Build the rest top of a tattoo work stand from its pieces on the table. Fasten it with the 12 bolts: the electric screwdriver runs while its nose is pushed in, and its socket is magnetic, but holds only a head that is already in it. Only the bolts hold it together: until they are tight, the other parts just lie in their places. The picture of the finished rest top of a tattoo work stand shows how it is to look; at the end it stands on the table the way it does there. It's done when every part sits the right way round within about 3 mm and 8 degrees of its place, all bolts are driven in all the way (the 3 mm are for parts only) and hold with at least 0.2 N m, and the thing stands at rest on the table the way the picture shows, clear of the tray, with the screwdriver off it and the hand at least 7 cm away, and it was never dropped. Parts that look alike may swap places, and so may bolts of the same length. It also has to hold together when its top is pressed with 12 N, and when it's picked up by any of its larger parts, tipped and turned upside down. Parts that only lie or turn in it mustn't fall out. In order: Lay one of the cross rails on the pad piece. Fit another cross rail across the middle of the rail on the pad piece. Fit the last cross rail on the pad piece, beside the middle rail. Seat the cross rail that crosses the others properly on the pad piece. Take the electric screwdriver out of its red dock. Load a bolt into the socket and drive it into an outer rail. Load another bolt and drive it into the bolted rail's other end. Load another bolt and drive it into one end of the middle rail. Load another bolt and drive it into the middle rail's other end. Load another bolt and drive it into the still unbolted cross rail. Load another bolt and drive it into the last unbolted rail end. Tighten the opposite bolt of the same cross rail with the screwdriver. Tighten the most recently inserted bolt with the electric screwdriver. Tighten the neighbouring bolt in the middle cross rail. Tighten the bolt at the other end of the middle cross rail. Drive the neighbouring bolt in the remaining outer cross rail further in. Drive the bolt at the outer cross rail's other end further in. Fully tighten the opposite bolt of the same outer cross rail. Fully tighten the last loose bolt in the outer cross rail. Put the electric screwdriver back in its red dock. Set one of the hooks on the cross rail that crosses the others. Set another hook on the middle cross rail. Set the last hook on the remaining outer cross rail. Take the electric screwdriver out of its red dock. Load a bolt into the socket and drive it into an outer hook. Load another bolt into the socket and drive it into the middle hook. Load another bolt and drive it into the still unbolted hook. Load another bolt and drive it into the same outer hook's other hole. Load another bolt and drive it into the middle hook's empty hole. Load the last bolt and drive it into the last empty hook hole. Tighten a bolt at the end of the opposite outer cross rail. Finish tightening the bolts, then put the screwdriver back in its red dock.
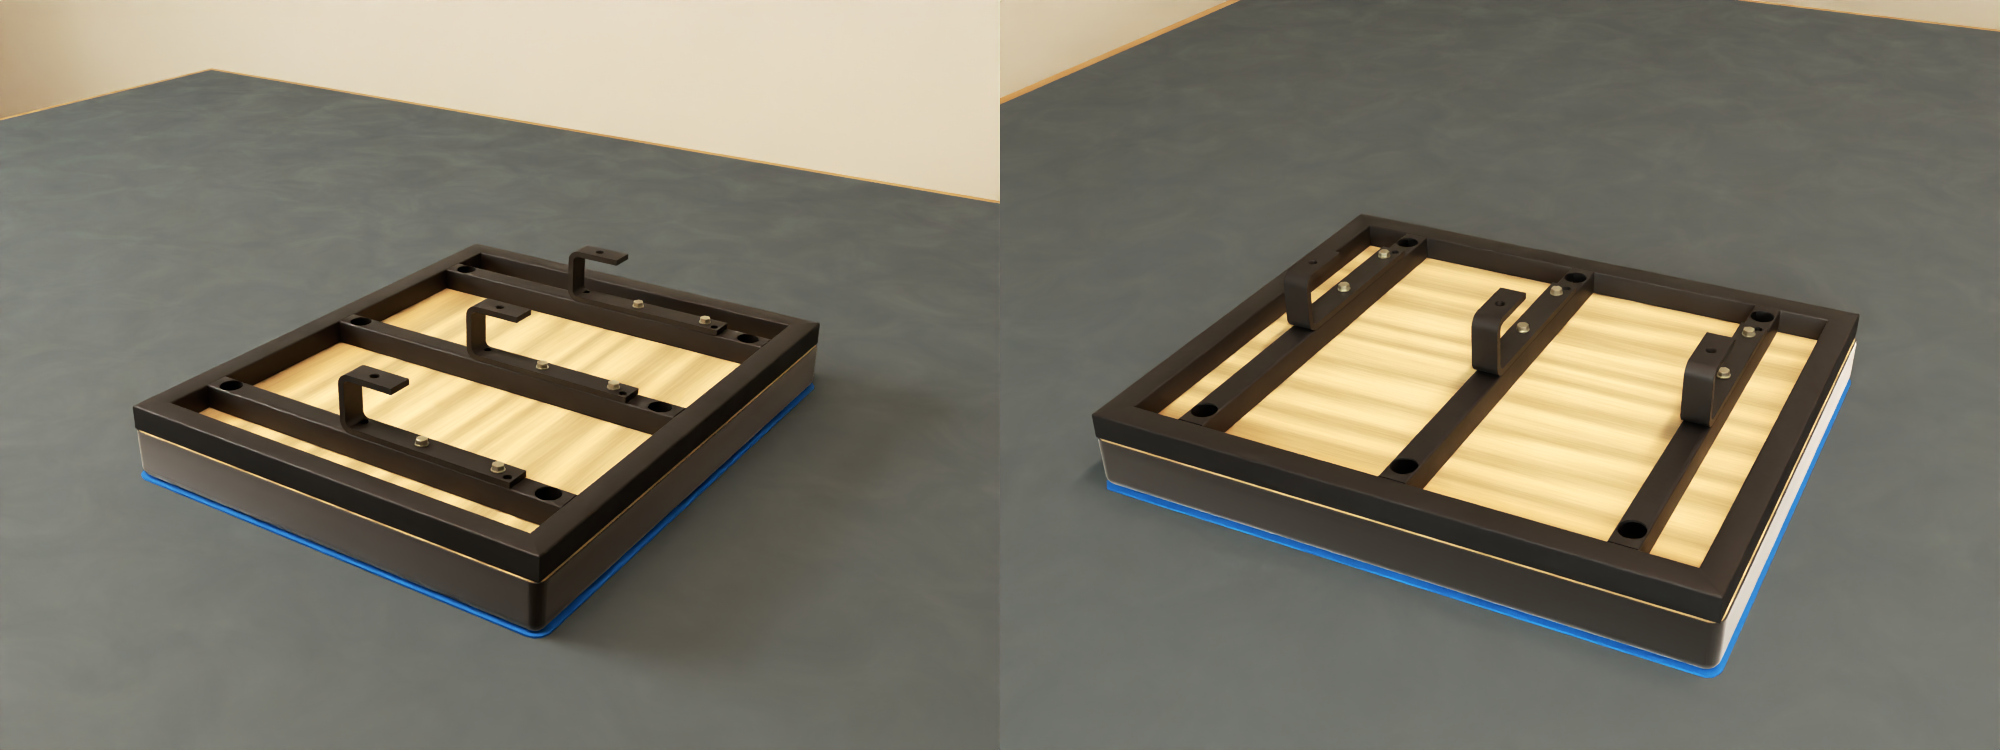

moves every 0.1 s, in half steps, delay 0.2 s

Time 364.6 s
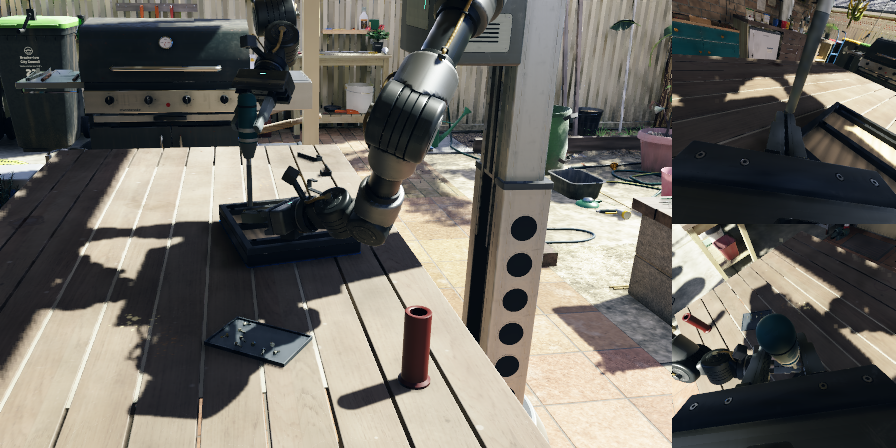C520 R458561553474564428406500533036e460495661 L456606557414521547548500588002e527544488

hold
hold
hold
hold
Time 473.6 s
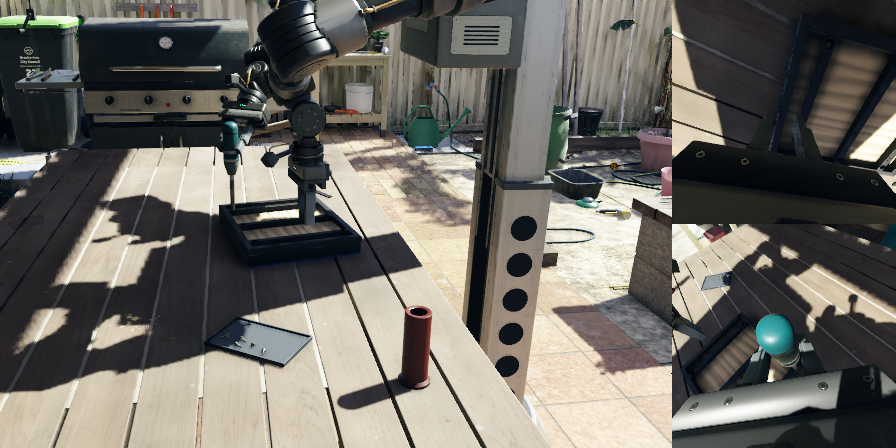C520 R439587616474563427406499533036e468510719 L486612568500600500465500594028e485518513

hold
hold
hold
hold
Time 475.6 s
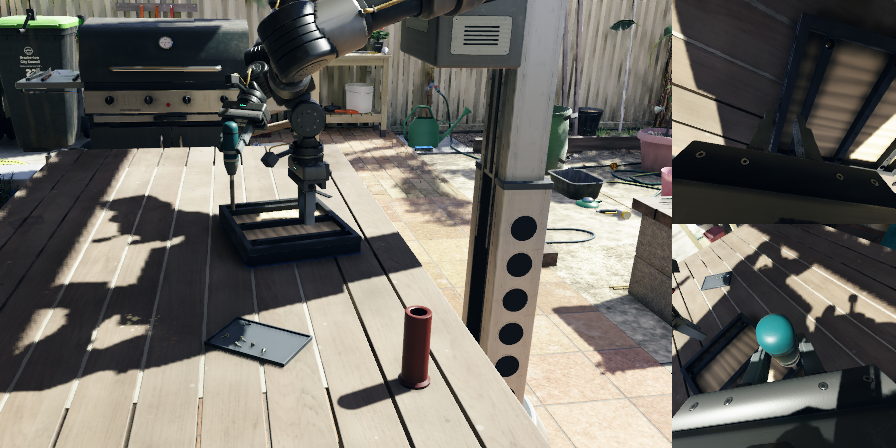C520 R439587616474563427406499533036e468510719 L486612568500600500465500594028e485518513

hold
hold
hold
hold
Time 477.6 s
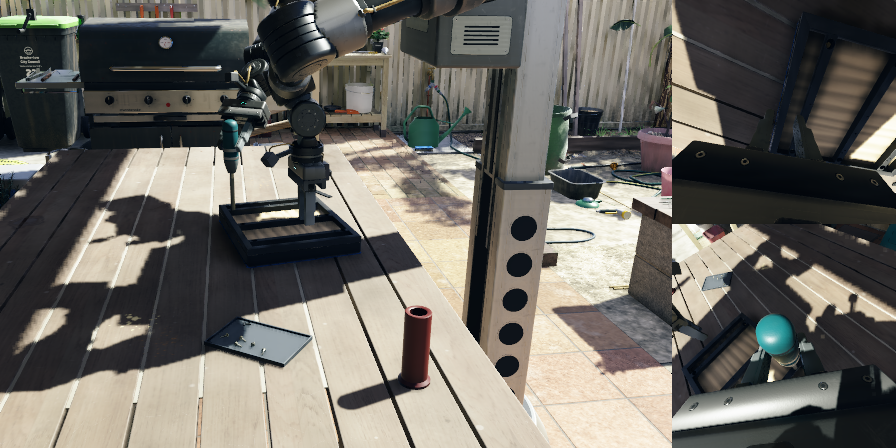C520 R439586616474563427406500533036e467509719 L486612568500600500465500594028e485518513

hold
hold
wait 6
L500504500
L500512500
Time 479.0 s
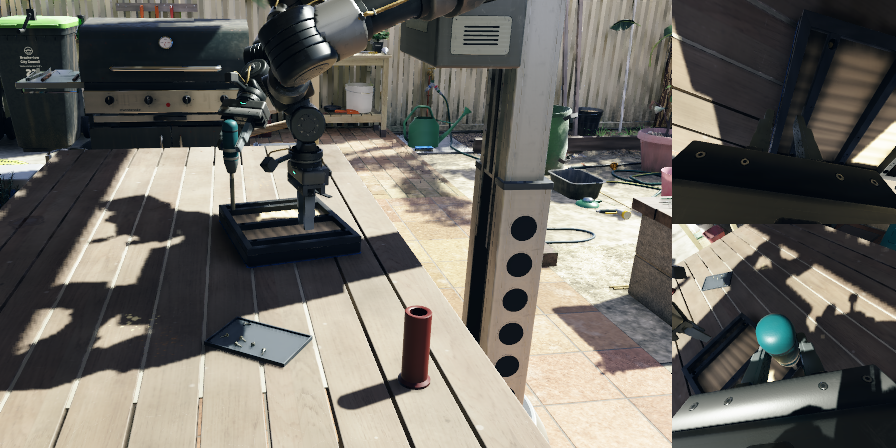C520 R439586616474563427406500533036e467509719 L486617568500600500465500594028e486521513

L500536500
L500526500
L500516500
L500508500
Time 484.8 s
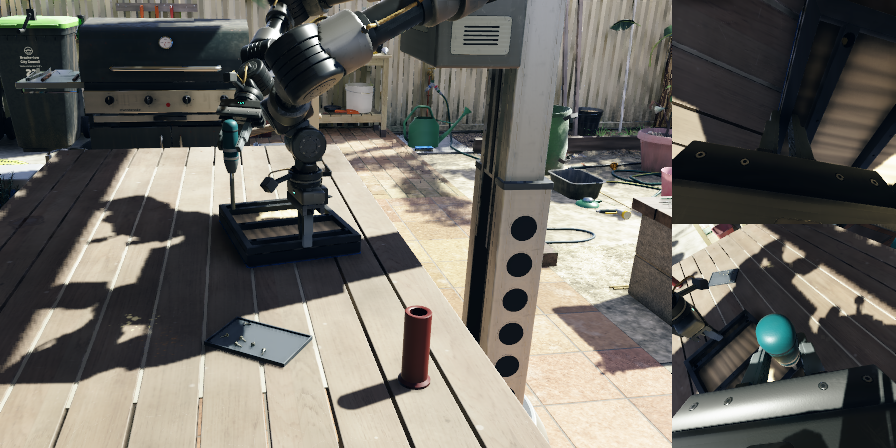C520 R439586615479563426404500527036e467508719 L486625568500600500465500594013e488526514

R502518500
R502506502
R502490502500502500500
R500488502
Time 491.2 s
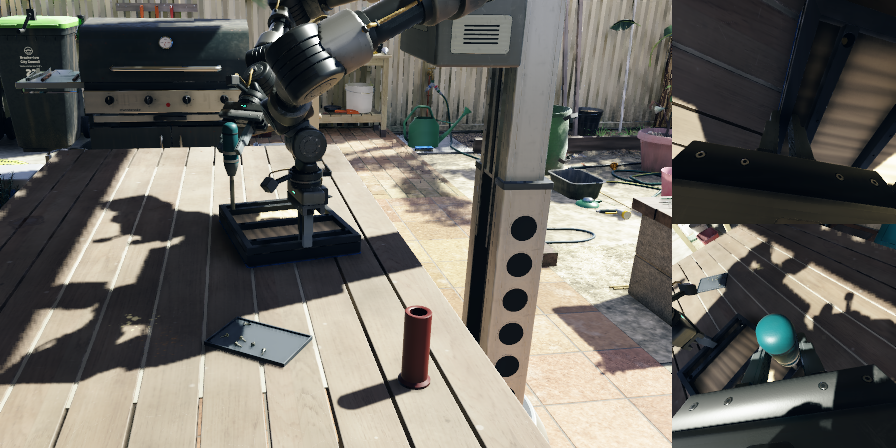C520 R439588615471563428407499537036e468511719 L486625568500600500465500594013e489526514

R500490500500502498500 L500498500500500500500
hold
R502496500500502500500
hold
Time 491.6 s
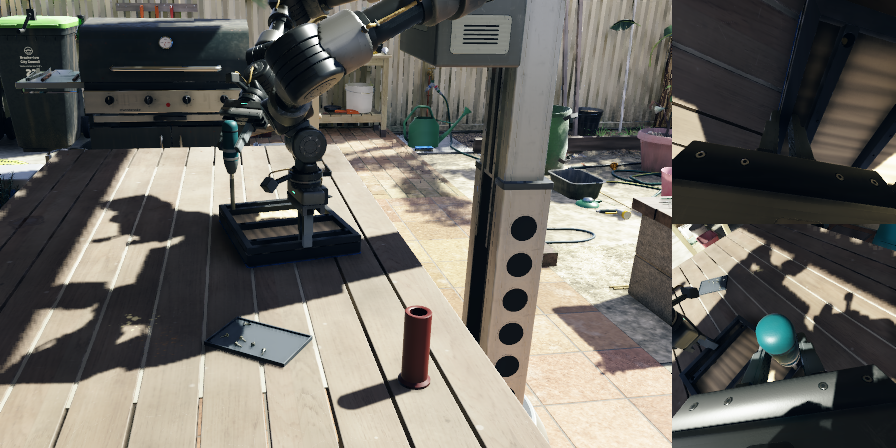C520 R439586616471563428407500538036e468510720 L486625568500600500465500594013e489526514

hold
hold
hold
R502510500
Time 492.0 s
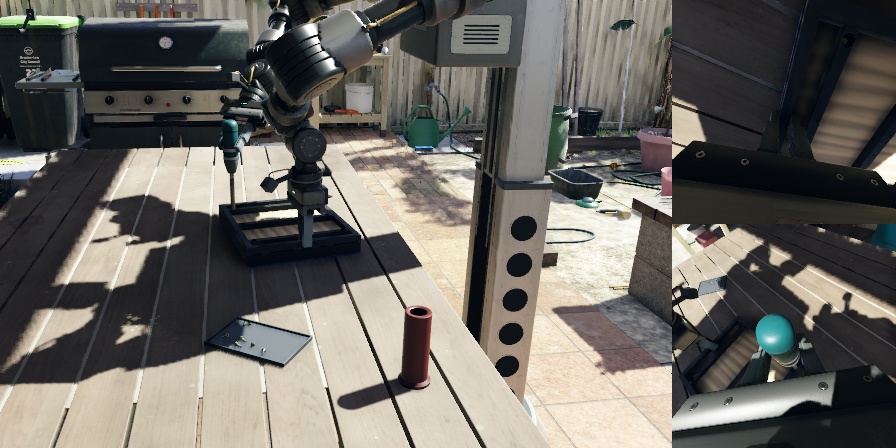C520 R439586616470563428408500539036e468510720 L486625568500600500465500594013e489526514

R502522500
R502512500500502500500
R502490500
R502486502
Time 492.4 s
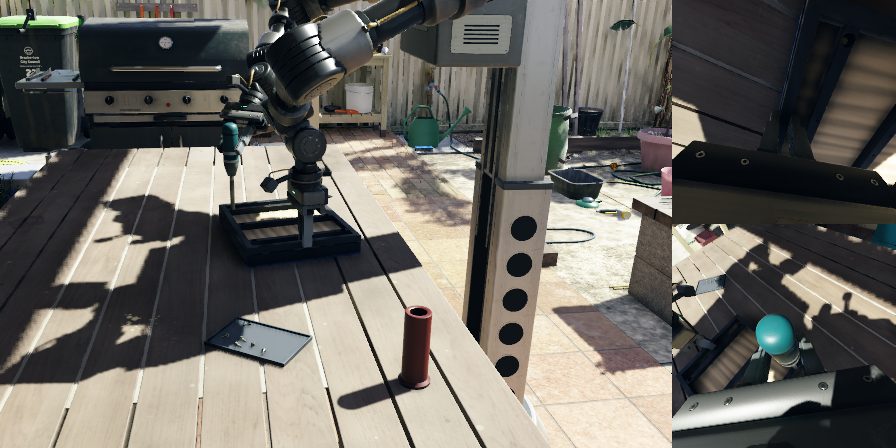C520 R439588616470563429408500539036e468511719 L486625568500600500464500593013e489526514

R500490500500502498500
hold
hold
hold
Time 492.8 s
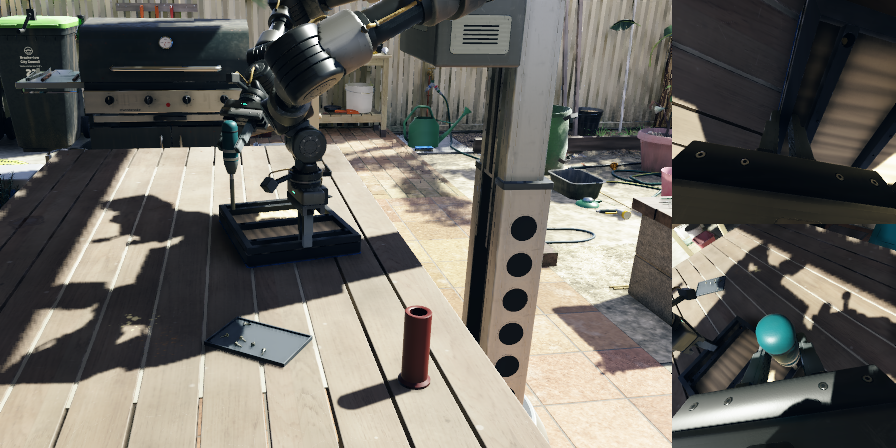C520 R439586616469563429408500540036e468510720 L486625568500600500465500594013e489526514

hold
hold
hold
R502498500498486500500
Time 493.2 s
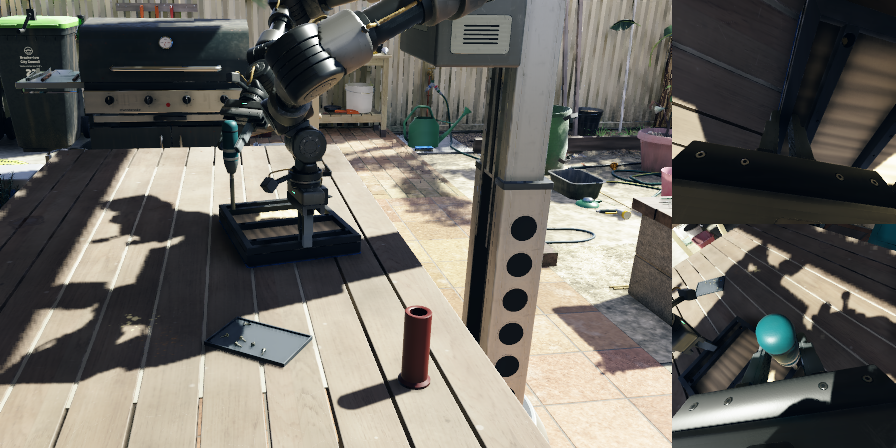C520 R439586615469563429408500540036e468510720 L486625568500600500465500594013e489526514

R504498500498472500500
R504496500498476500500
R504496500500490500500
hold
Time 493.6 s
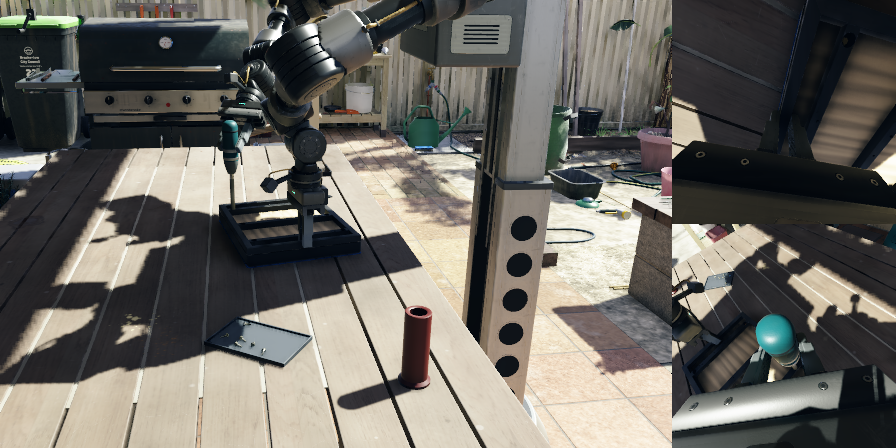C520 R439586616478563425404500528036e468509720 L486625568500600500465500593013e489526514

hold
hold
hold
R500510500
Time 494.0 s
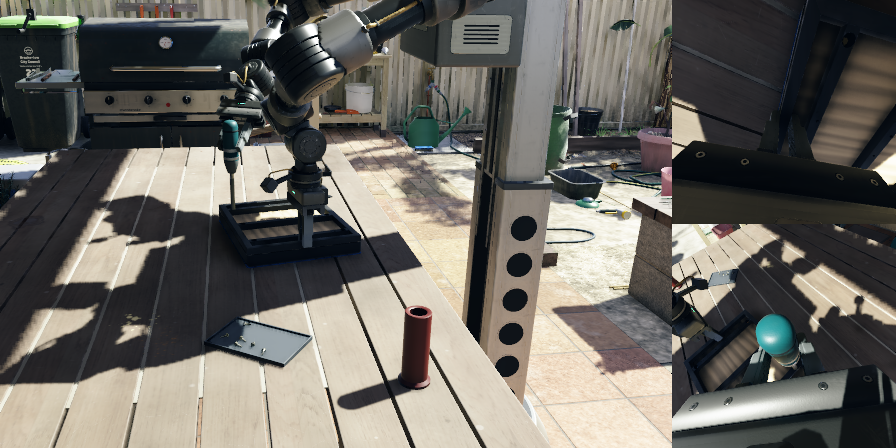C520 R439586615479563426404500527036e467509719 L486625568500600500465500593013e489526514

R500520500e497510492
R502508500
R500490500500502498500
R502486500
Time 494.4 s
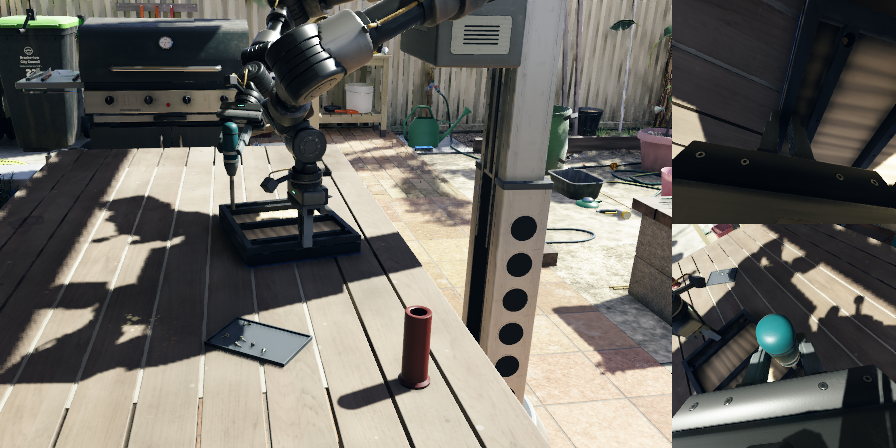C520 R439587616478563426404500528036e467509719 L486625568500600500464500593013e488527514

R502490500500504498500
R502492502498502500500
hold
hold
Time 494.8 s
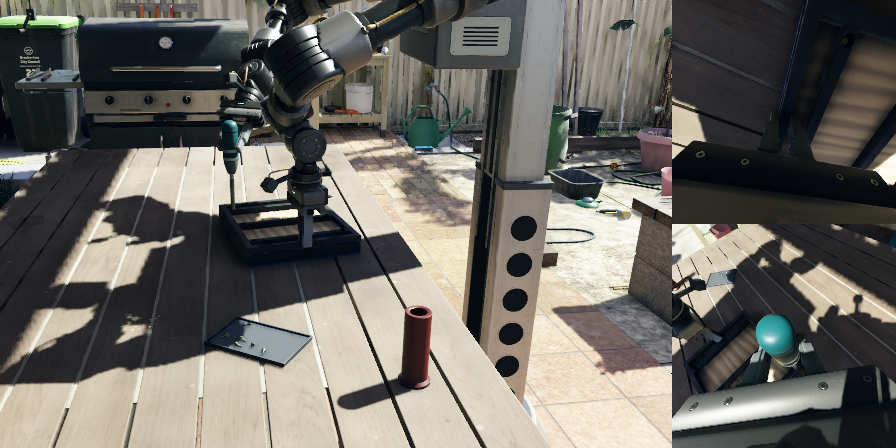C520 R439586615477564426404500529036e467508719 L486625568500600500465500593013e488527514

hold
hold
R502500500
R502512500
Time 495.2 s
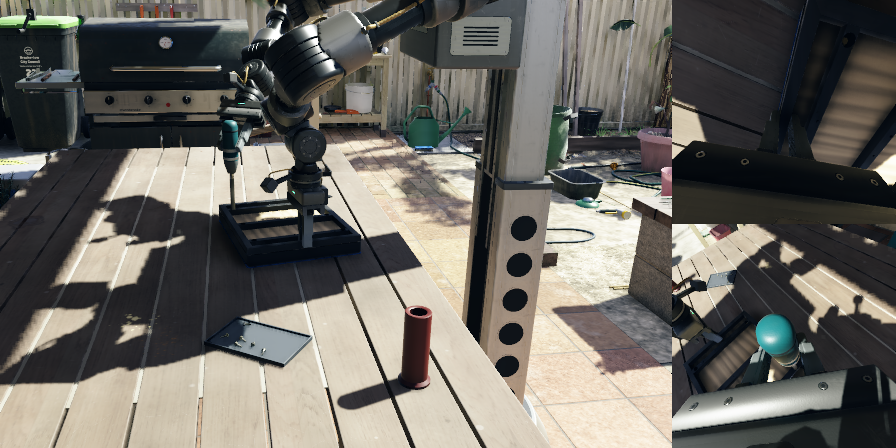C520 R439586616477563426404500529036e467509719 L486625568500600500465500593013e488527514

R502520500500502500500
R502506500
R502488500
R502488500500502500500
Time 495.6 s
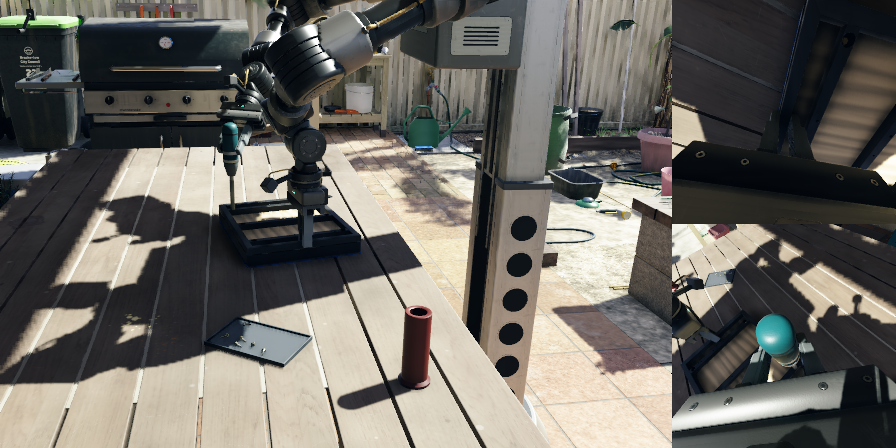C520 R439587616477563426405500530036e467510719 L486625568500600500464500593013e488527514

R502490500
hold
R502494500498500500500
hold
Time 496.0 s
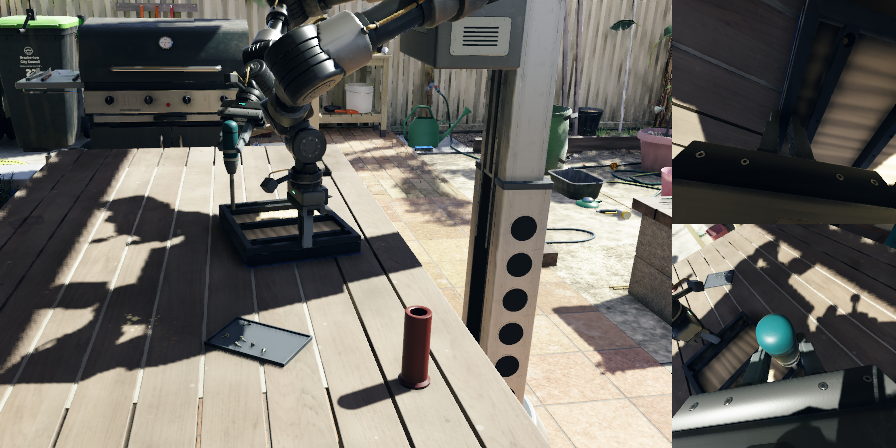C520 R439586615476563427405500531036e467509719 L486625568500600500465500593013e488527514

R500498500
hold
R502500500
R502512500498502500500
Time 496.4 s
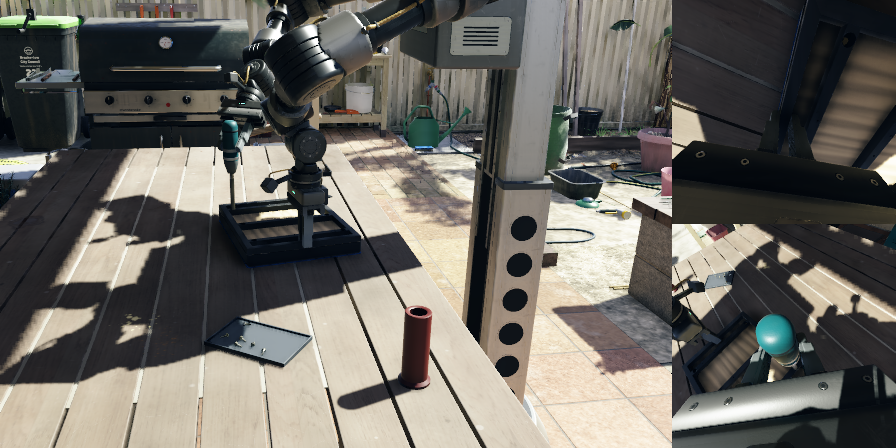C520 R439586615476563426405500531036e467509719 L486626568500600500465500593013e488527514

R502520500
R502506500 L500496500
R502488500498502498500
R500486500
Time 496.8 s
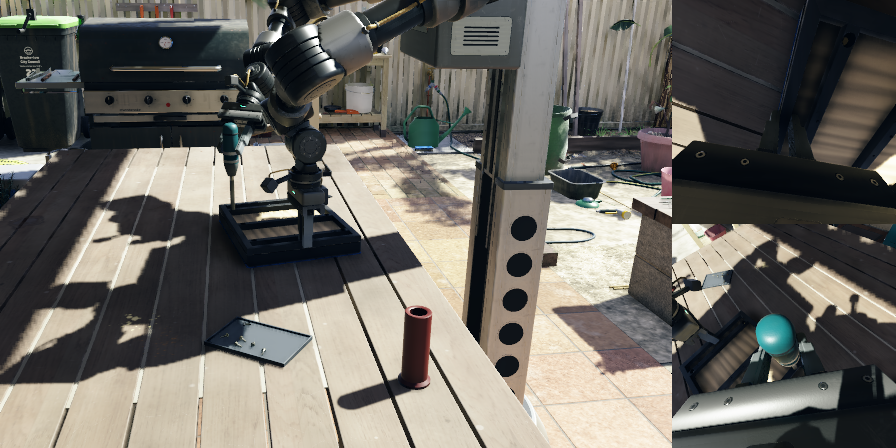C520 R439587616475563426405499532036e468510719 L486625568500600500464500593013e488527514

R500490500500502498500
hold
hold
hold
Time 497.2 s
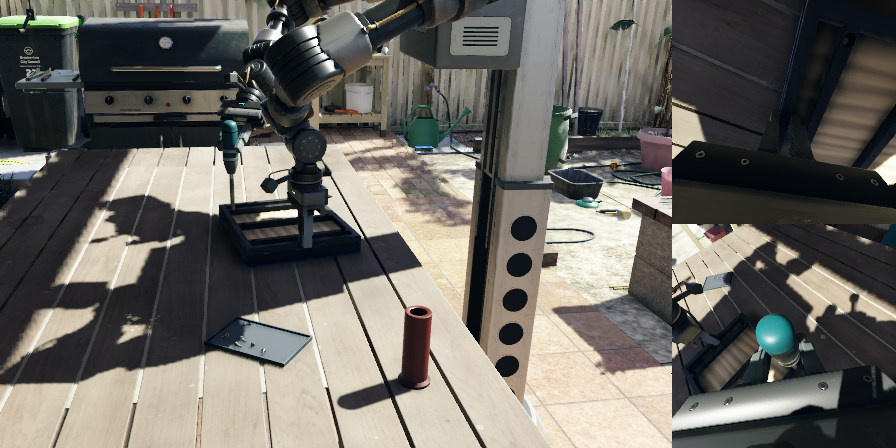C520 R439586615475563427406500533036e467509720 L486626568500600500465500593013e488527514

hold
hold
R502500500
R502512500500502500500
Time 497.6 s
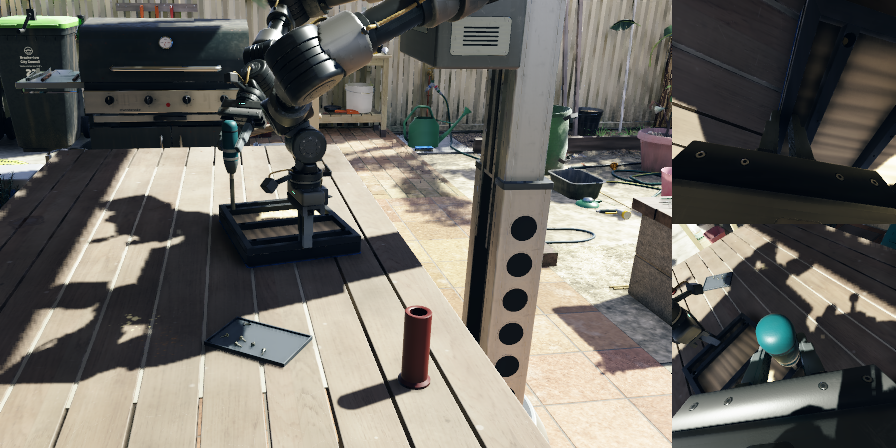C520 R439586615475563427406500533036e468509720 L486626568500600500465500593013e488527514

R502520500
R504504500
R502490500498502500500
R502488502
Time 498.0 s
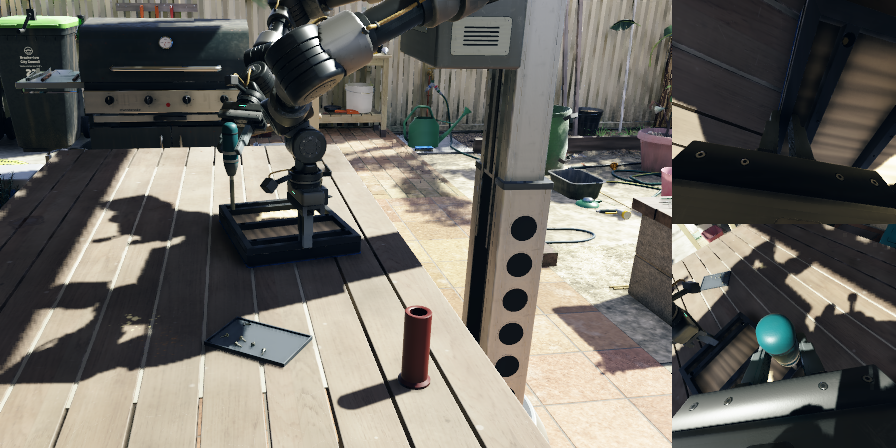C520 R439587615474563427406500534036e468510719 L486626568500600500464500593013e488527514

hold
hold
hold
hold
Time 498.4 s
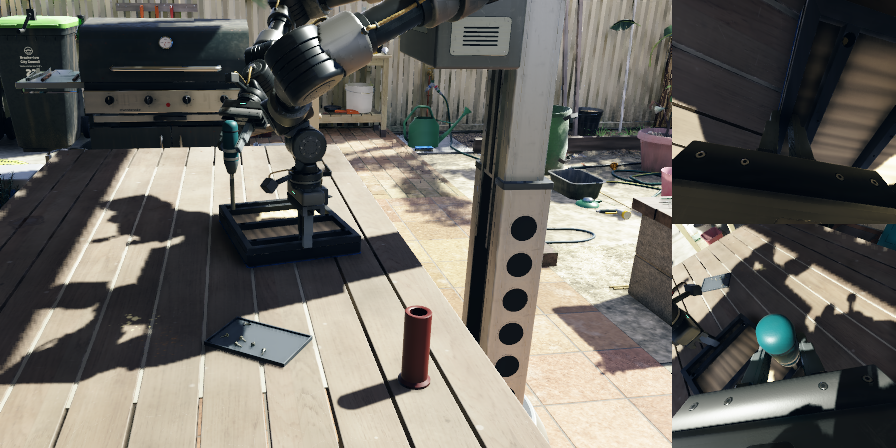C520 R439586616473563427406500535036e468510720 L486626568500600500464500593013e489527514

hold
hold
R502500500
R500512500500502500500e499504492
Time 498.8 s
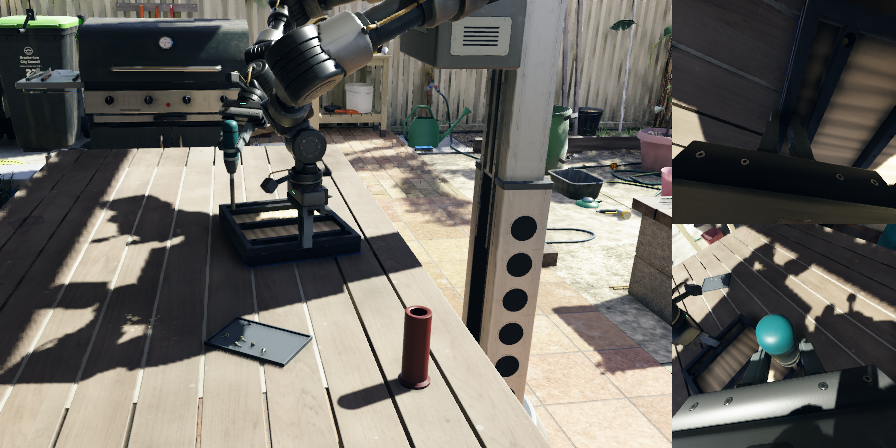C520 R439586616473563427406500535036e468510720 L486626568500600500464500593013e489527514

R500522500
R502506500498502500500
R502488500498502500500
R500484500
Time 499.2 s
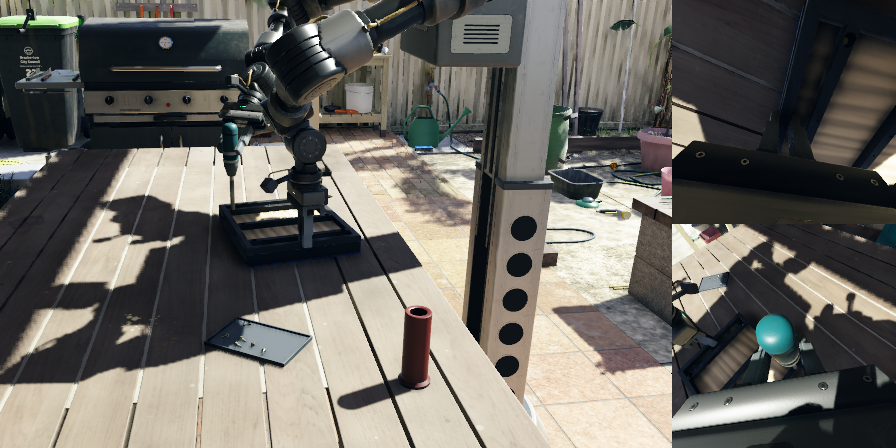C520 R439588616472563428406499535036e468510719 L486626568500600500465500593013e489526514

R500488500500502498500
hold
hold
R502498500
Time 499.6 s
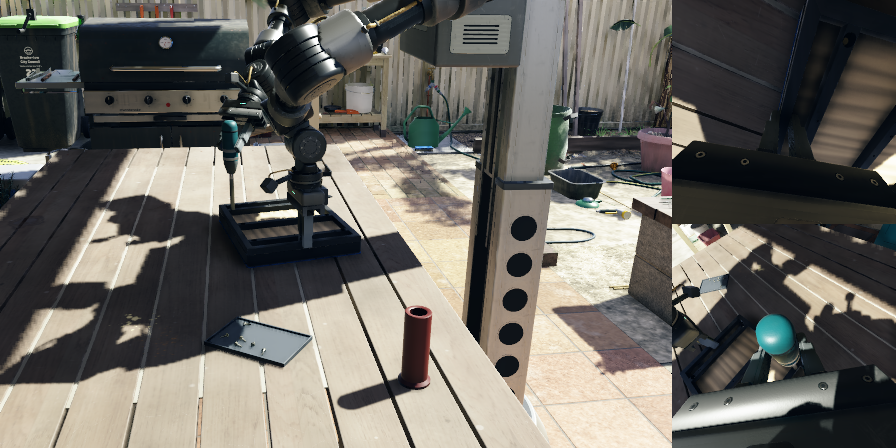C520 R439586616472563428407500537036e468509719 L486626568500600500464500593013e489527514

hold
hold
R502498500
R502510500498502500500
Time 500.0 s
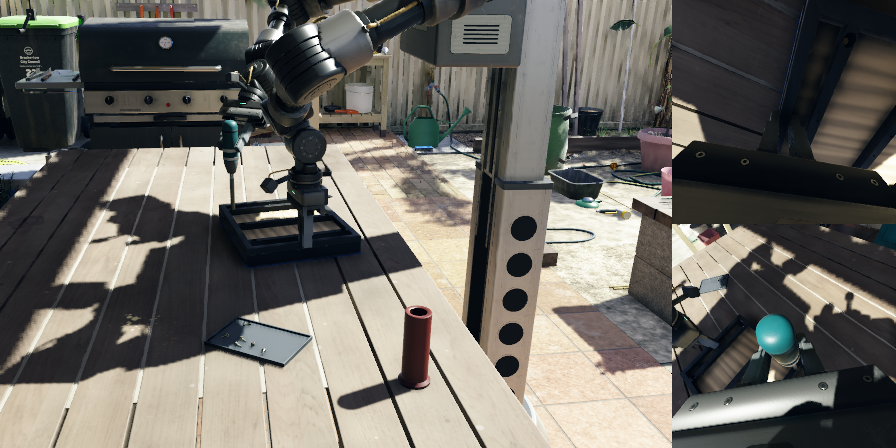C520 R439586615472563428407500537036e468509719 L486626568500600500464500593013e489526514

R500522502
R502510502498502500500
R502490500
R500500500500500500500 L500500500500500500500
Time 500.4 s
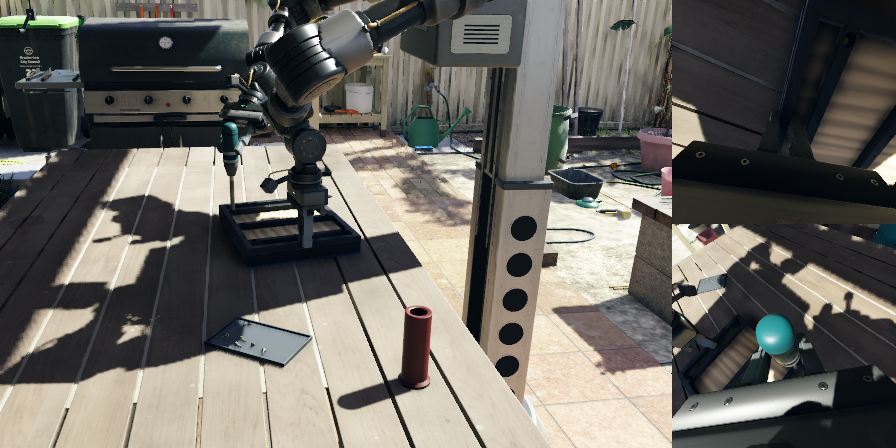C520 R439588616471563428407500537036e468511719 L486626568500600500464500593013e489526514

hold
hold
R502502502498500500500
hold
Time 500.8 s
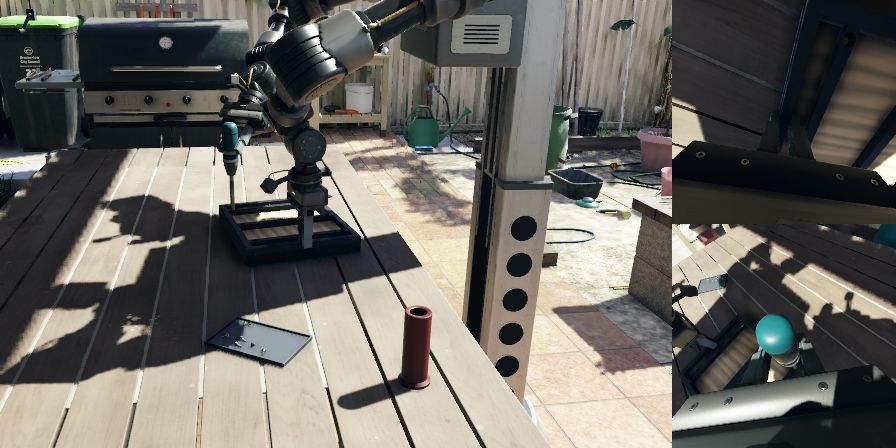C520 R439587616471563428407500537036e468511719 L486626568500600500464500593013e489527514

hold
R502500500500496500500
R502490500500486500500
R502480500500478500500
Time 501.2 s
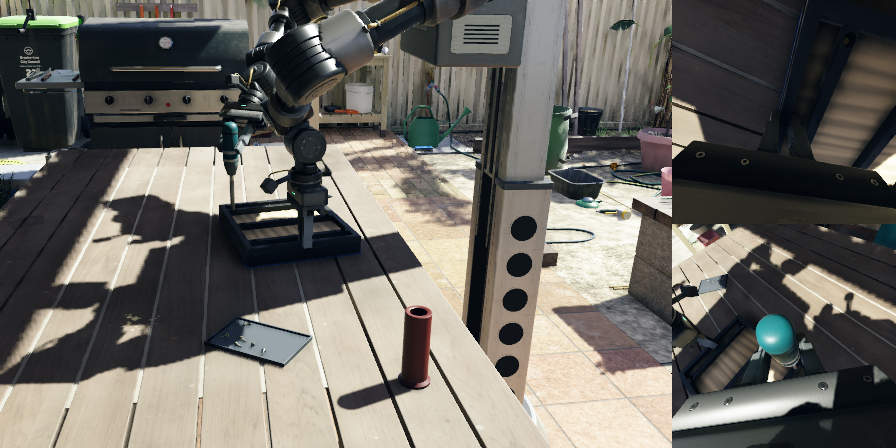C520 R439587616471563428407500537036e468511720 L486626568500600500464500593013e489527514

R502480500500482500500
R500488500500492500500
R502496500
R500496500
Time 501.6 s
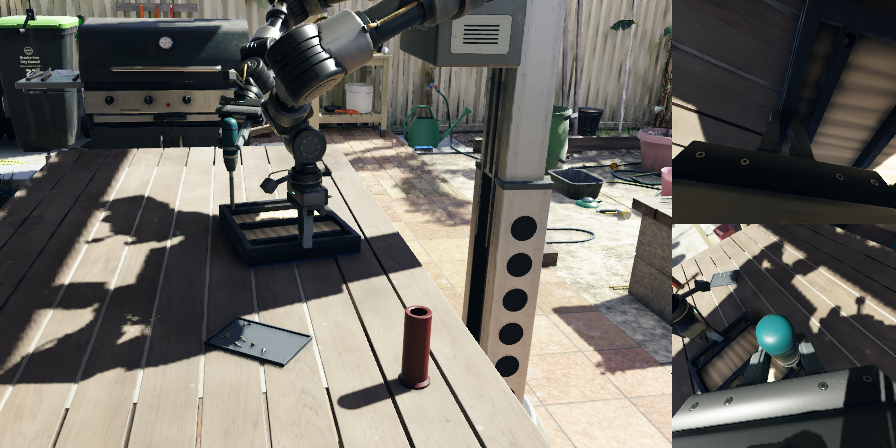C520 R439585616480563425404500526036e467508720 L486626568500600500464500593013e489527514

hold
hold
hold
hold
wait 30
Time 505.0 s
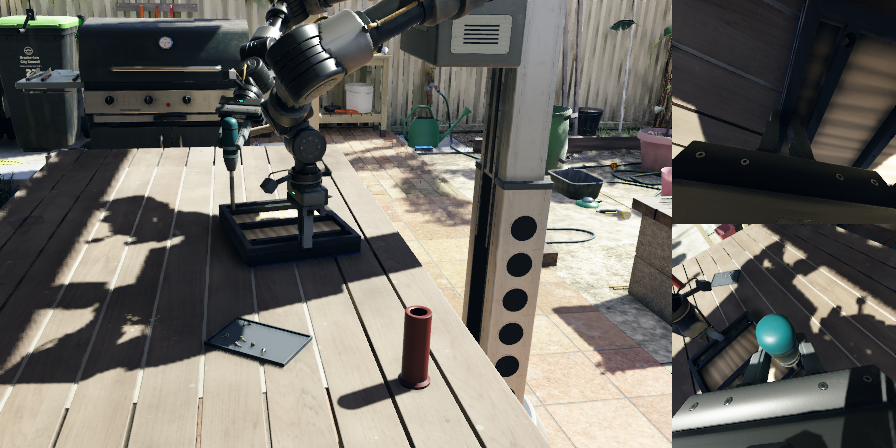C520 R439585616480563425404500526036e467508720 L486626568500600500464500593013e489527514

hold
hold
hold
hold
hold
L500498500
L500496500
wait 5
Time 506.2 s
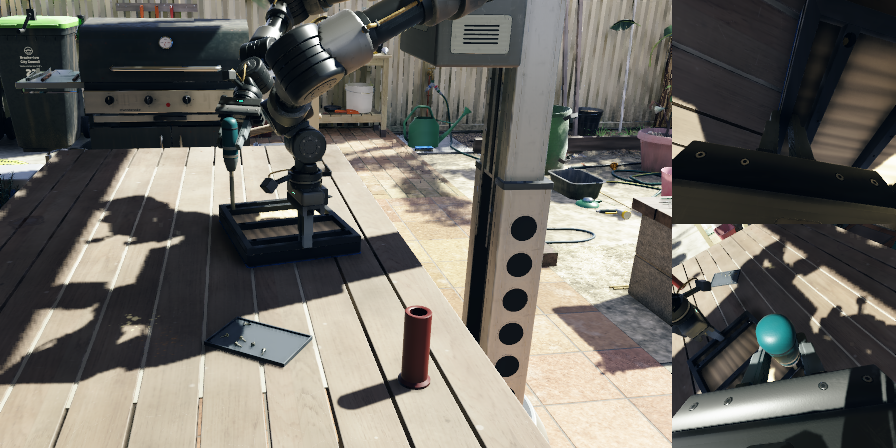C520 R439585616480563425404500526036e467508720 L486626568500600500464500593013e489526514

hold
hold
hold
hold
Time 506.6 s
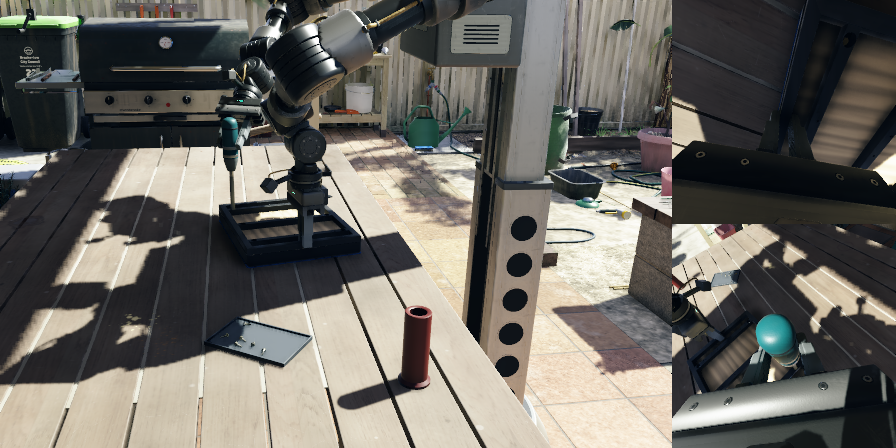C520 R439585616480563425404500526036e467508720 L486626568500600500464500593013e489526514

hold
hold
hold
hold
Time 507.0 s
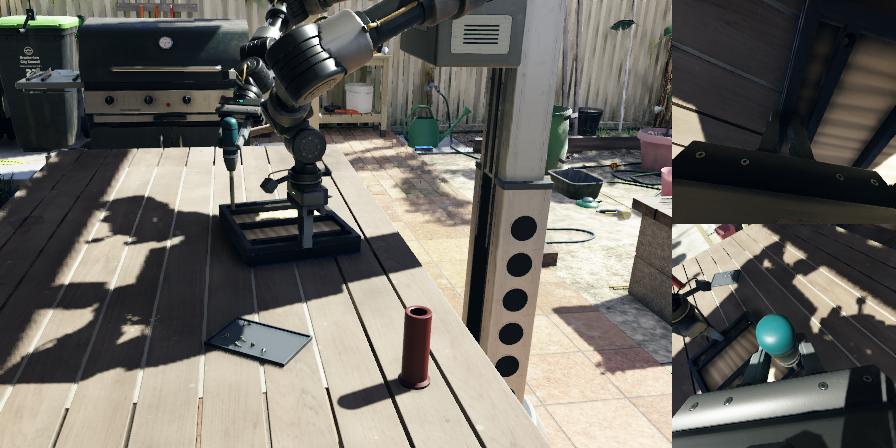C520 R439585616480563425404500526036e467508720 L486626568500600500464500593013e489526514

hold
hold
R500492500
R502486500
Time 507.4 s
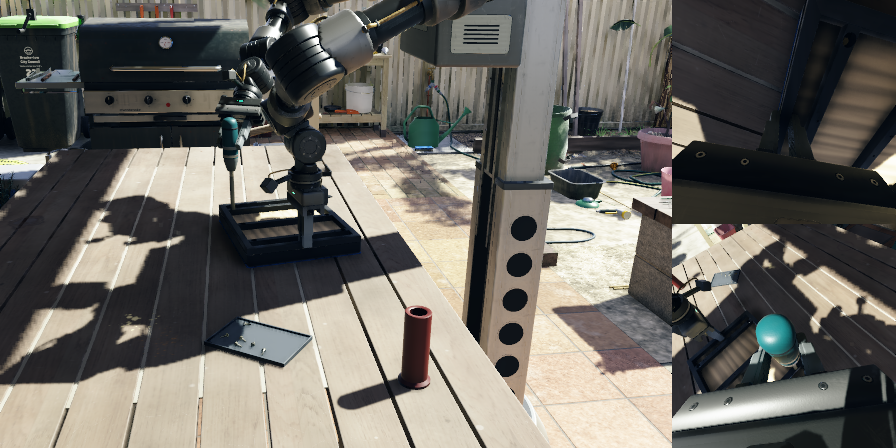C520 R439585616480563425404500526036e467508720 L486626568500600500464500593013e489526514

R508476501500498502500
R519470507500494500500
R543472515502486500500
R570478523502476500500
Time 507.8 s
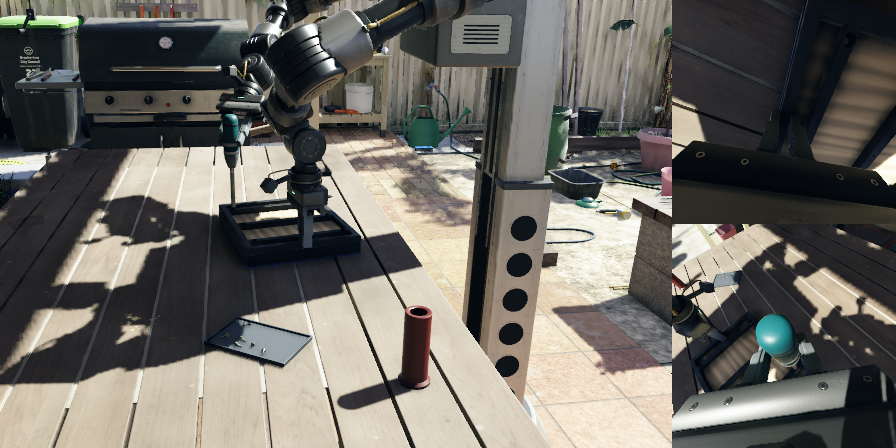C520 R440581616481563425403500525036e467505721 L486626568500600500464500593013e489526514

R593488534502468500500e514476535
R603494537502464500500
R607498541500464500500
R609500541500462500500
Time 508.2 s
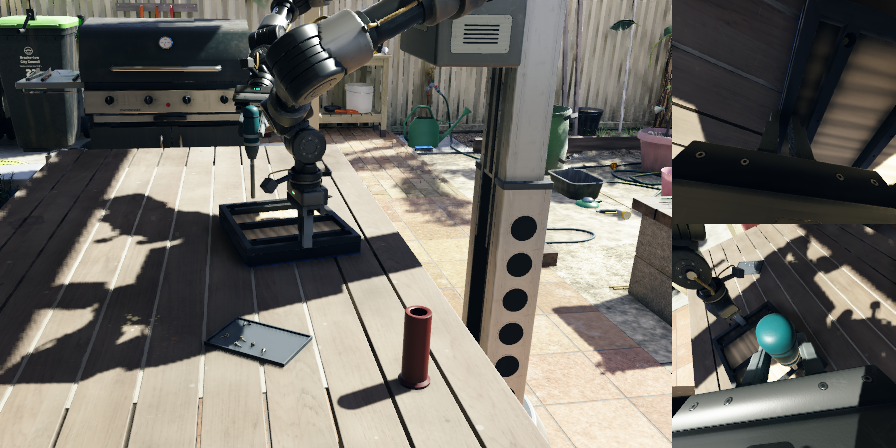C520 R454578621493564424400500509036e469502726 L486626568500600500464500593013e489526514

R611500543498462498500
R609500541498462498500e516492527
R593506534498468500500
R572510527498476500500e515512517
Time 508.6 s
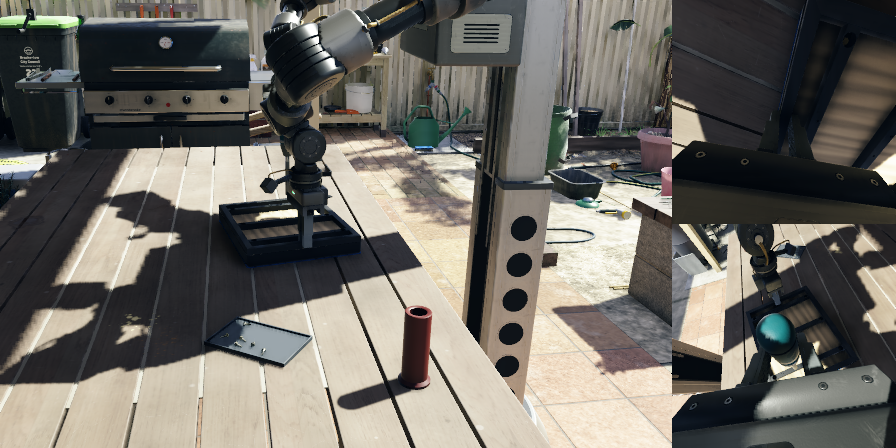C520 R475578629512564424401500484036e473500734 L486626568500600500464500593013e489526514

R543512515498486498500
R523512508e511522507
R506508504500498500500
R502502502
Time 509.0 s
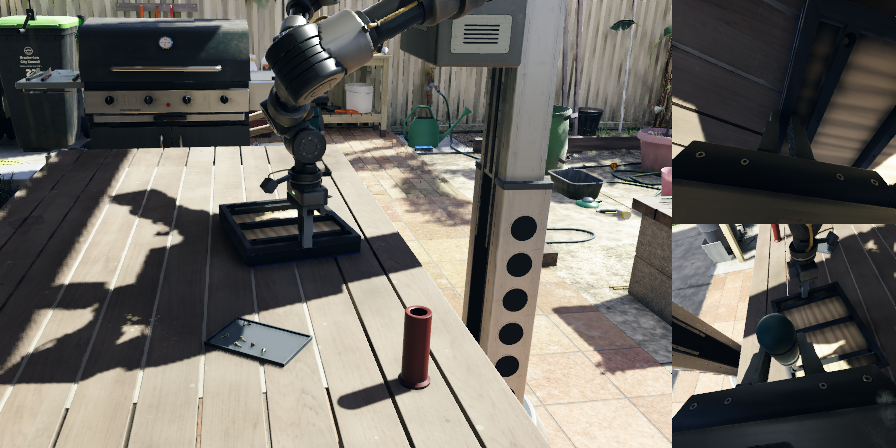C520 R487581633523563426405500470036e476502738 L486626568500600500464500593013e489526514

hold
hold
hold
hold
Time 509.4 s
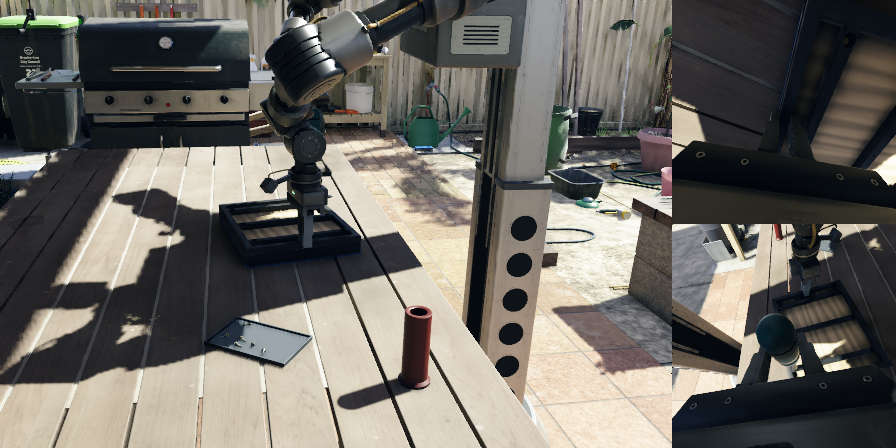C520 R488581634523563426405500470036e477503738 L486626568500600500464500593013e489527514

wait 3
R500498500
hold
R500500500
R500508500
R500512500
R500512502
R500508502
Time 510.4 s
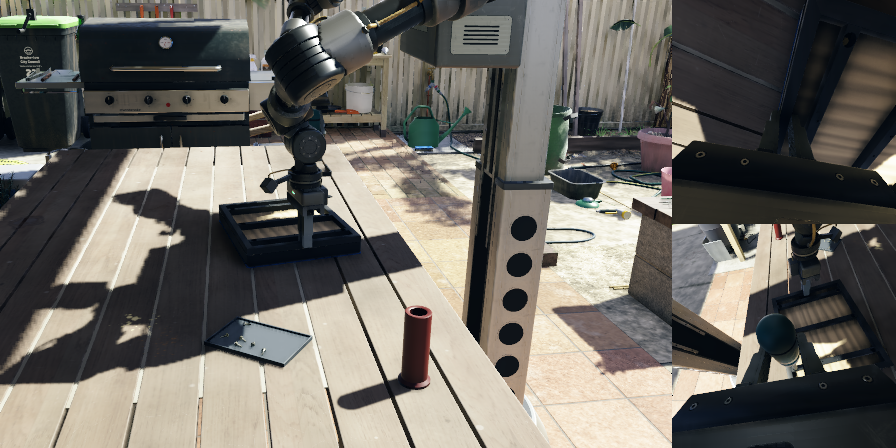C520 R488583633523563426405500470036e477504737 L486626568500600500464500593013e489527514

R502506500
R502504500
R500502500
hold
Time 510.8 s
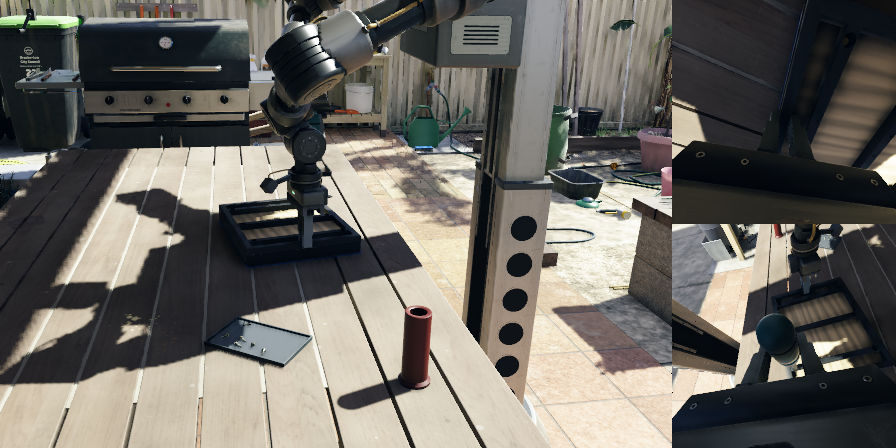C520 R487584633523563426405500470036e477505737 L486626568500600500464500593013e489527514

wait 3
R502500500
R502508500
R502512502
R500508502
